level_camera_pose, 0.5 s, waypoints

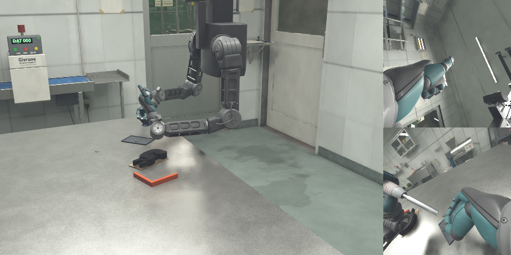R -241 602 2037, 30 47 -83, -95 7 -30, 0, tips 17 40 106, 19 53 108, 7 45 63, -10 43 56. L -196 399 1931, 35 -74 57, 93 32 -15, 0, tips 66 -95 79, 21 -39 77, 5 -36 72, -11 -35 67. Base. Camera 700, 0 30 95, 100 1 0
R440650759530547417405507470000t500500500i500500500m500500500r500500500 L451600733535426557593532485000t500500500i500500500m500500500r500500500 B500500500

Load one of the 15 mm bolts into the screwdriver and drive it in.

Rt501508496i503488491 L453602734543428554590539481000t499499501i500499495m500499495r500498497
